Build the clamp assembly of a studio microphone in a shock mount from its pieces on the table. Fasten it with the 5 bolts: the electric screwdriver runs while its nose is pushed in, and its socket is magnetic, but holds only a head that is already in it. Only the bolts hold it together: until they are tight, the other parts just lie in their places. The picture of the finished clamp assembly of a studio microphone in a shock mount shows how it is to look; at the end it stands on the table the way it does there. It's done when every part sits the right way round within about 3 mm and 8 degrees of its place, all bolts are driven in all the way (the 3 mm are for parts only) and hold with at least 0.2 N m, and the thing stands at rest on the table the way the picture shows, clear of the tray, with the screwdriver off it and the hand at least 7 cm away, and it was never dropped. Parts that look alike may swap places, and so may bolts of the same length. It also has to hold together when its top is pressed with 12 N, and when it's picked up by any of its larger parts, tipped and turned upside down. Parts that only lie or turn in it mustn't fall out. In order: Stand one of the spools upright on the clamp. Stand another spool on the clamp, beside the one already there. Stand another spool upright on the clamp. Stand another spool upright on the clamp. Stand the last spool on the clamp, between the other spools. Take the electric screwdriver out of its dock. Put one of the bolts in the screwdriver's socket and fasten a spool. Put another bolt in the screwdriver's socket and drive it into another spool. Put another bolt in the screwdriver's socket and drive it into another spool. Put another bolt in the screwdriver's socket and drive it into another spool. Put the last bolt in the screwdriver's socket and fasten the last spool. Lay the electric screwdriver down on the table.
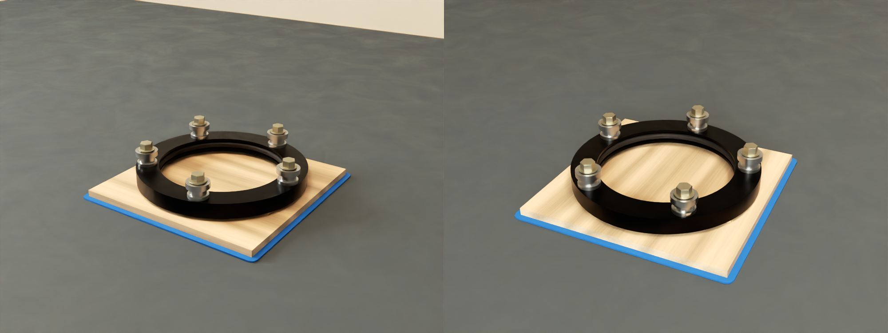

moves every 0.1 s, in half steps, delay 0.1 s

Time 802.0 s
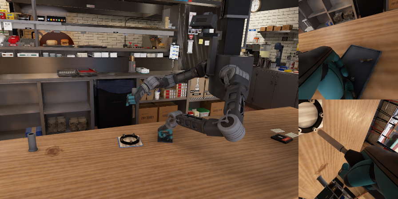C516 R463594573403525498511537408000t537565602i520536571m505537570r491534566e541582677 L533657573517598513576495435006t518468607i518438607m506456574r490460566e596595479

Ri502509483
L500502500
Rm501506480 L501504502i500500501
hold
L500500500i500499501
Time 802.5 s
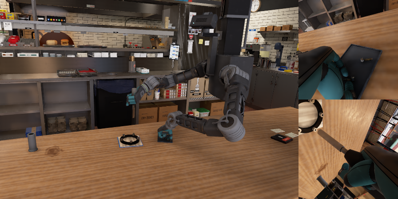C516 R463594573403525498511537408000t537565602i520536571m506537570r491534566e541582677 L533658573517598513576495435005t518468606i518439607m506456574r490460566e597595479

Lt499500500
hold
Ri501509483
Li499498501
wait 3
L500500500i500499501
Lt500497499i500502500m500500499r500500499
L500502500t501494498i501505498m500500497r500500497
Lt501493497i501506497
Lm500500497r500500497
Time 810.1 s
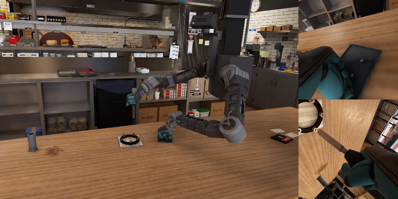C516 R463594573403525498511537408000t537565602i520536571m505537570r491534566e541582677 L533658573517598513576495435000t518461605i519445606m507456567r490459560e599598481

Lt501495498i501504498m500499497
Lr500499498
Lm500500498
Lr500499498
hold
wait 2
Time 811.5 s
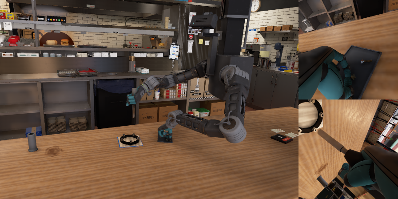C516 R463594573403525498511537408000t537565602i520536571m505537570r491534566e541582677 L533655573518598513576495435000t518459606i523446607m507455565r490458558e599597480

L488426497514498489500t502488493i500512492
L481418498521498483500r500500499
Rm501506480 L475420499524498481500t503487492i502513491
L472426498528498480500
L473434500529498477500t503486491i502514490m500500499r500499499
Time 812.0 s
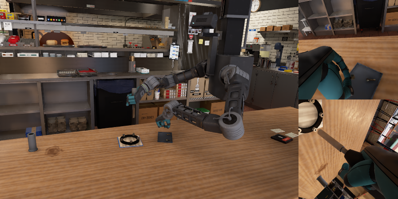C516 R463594573403525498511537408000t537565602i520536571m506537570r491534566e541582677 L529636573528592528576496435000t518459606i520446608m507455565r490458558e595591477

L473440500529498477500
L472450498530498479500t504485490i503515489
L471458496530498479500m500500499
L471464496529498477500t504484490
L473466500529498477500i504516488r500500499
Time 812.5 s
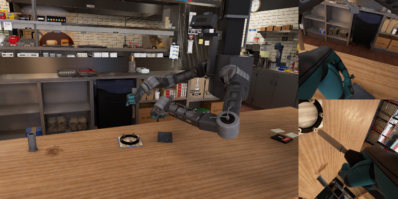C516 R463594573403525498511537408000t537565602i520536571m506537570r491534566e541582677 L523619574545573552577498436000t518459606i519446607m507455564r490457557e591592479

L476474501530498479500t503483489m500500499
L476482501530498479500
L477492498529498477500
L474498497527498478500
L473504500527498478500
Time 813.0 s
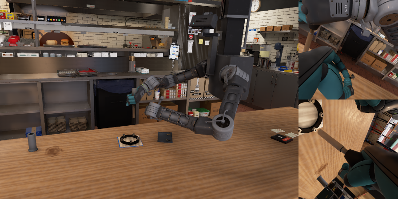C516 R463594573403525498511537408000t537565602i520536571m506537570r491534566e541582677 L516612574557545569578499437000t518459606i519446607m507455563r490457556e588598486

L475506503530498479500
L475514503530498479500
L477524502529498477500
L474534501527496478500
L472542502527496478500
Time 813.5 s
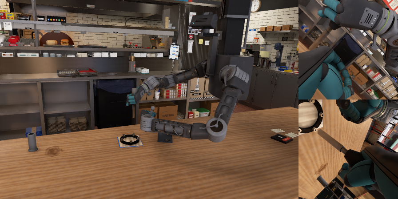C516 R463594573403525498511537408000t537565602i520536571m506537570r491534566e541582677 L509614575561512578579500438000t518459606i519446607m507455563r490457556e584606496

R509498500 L477548502526498481500
R522498500 L482550504524498481500
R547498500 L487542502518500487500
R566496499502500499500 L494530501512500492500e485502523
R574496497 L497516499
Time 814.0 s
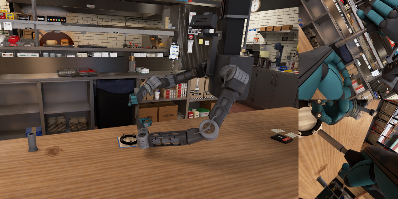C516 R469594573403525498511537408000t537565602i520536571m506537570r491534566e542583678 L504625575559483579580500440000t518459606i519446607m507455563r490457556e580612510

R574494497501500497500
R557496499 Li504517487
R536496500
R515498499502500499500
Rm500506480
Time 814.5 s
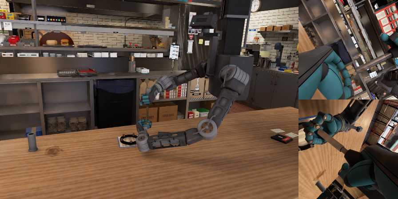C516 R485593573403526498512537408000t537565602i520536571m506537570r491534566e544586681 L503627575559481578580500440000t518459606i519446607m507455563r490457556e579612511

L500498500
hold
Rm501506480
hold
Lt503483490
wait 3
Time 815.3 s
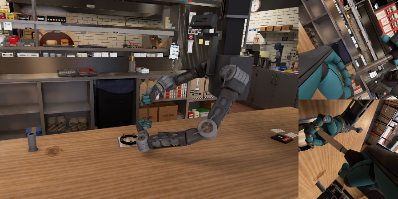C516 R486593573403526498512538408000t537565602i520536571m506537570r491534566e544586681 L503626575559481578580500440000t518459606i519446608m507455563r490457556e579612511

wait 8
Rm502506480
hold
hold
hold
Rm501506480
hold
hold
Li504517486
Ri502509483
hold
hold
hold
hold
hold
hold
Ri501509483
hold
hold
Lt503484490
hold
hold
hold
hold
hold
hold
L498500501500502500500
R502500499499498498500 L497500499500506500500
R501502497499494498500 L497500499500514500500
R502502495500490500500 L498500501500522500500
R502502495500488500500 L496500502500524500500
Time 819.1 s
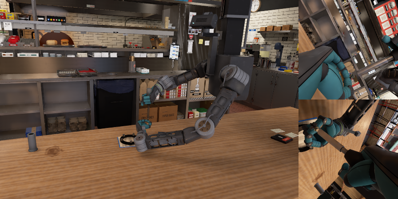C516 R486593572404526495515538409000t537565602i520536571m506537570r491534566e544586681 L503627575565481574575500434000t518459606i519446608m507455563r490457556e576610512

R502504495501488497500 L496500502500520500500
R500504496501490497500m500506480 L499500503500512500500
R500504496500492500500
R501502497500494500500
R502500499m501506480
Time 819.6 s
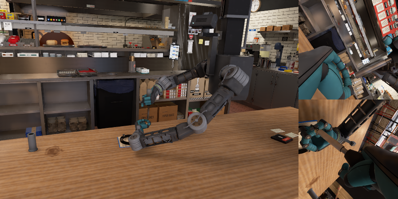C516 R487595570404526487523538410000t537565602i520536571m505537570r491534566e544585684 L503627575573480565567500426000t518459606i519446608m507455563r490457556e567606518

hold
hold
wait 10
Lt504484491
Rm502506480
Li504517485
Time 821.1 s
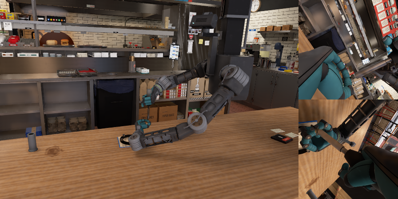C516 R487595570404526486523538411000t537565602i520536571m505537570r491534566e544585684 L503627575573481566567500426000t518459606i519446608m507455563r490457556e567606518

hold
hold
Rm501506480
hold
hold
hold
Ri502509483
hold
Lt503485491
hold
hold
hold
hold
hold
Ri501509483
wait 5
Li504518485
hold
hold
hold
hold
R498500501
hold
R499498503
R499498503
R498500501
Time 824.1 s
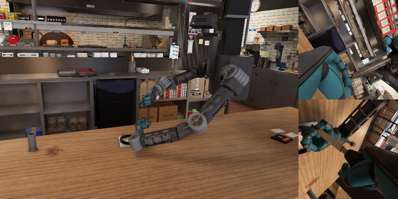C516 R487595570404526486523538411000t537565602i520536571m506537570r491534566e544585684 L503627575573481566567500426000t519459606i519446608m507455563r490457556e567606518

R498502501m500506480
R500504500
R500504500
Rm501506480 Lt503485492
R500502500
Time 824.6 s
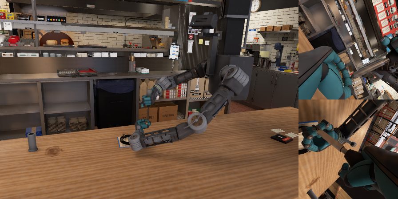C516 R486595571404526486523538411000t537565602i520536571m505537570r491534566e544585684 L503627575573481566567500426000t519459606i519446608m507455563r490457556e567606518

R498504501
R498504501
hold
R500502500
R500498500
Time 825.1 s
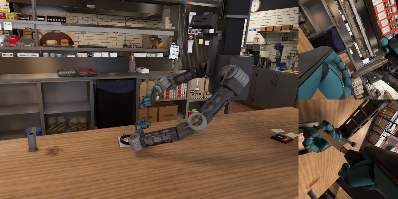C516 R486596571404526486524538411000t537565602i520536571m505537570r491534566e544586684 L503627575573481566567500426000t519459606i519446608m507455563r490457556e567606518

hold
hold
hold
Li505518484
hold
hold
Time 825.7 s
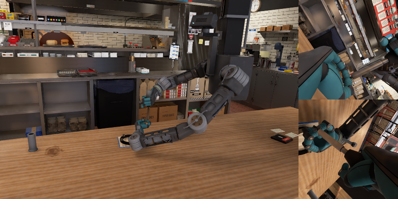C516 R486596571404526486523538411000t537565602i520536571m505537570r491534566e544586684 L503627575573481566567500426000t519459606i519446608m507455563r490457556e567606518

Li505518484
Rm502506480
hold
hold
hold
Rm501506480
hold
Ri502509483
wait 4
Lt502490495i503513490
Lt501498499i501503498
Lt500502500i500499500
Ri501509483 Lt500504500i499496500
Lt500506501i499493500m500500501r500500501
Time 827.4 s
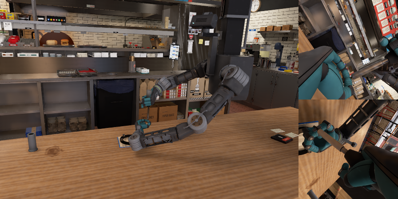C516 R486596571404526486524538411000t537565602i520536571m506537570r491534566e544586684 L503627575573481566567500426000t519460606i519445608m507455563r490457556e567606518

Lt499507501i499493500m500501505r500502505
Lt499505500i499496500m500502507r500501505
Li500499500m500501507r500501505
Lm500500506r500501505
Lr500501504
